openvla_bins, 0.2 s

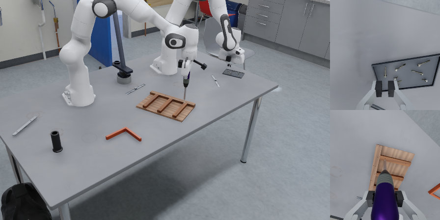R 125 -202 1740, -5 84 54, -24 51 -82, 35. L 495 -344 2319, -4 85 53, 79 36 -50, 10. Camera 986, 4 -84 -54

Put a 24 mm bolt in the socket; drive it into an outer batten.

128 128 128 128 128 128 1 128 131 130 129 128 128 32
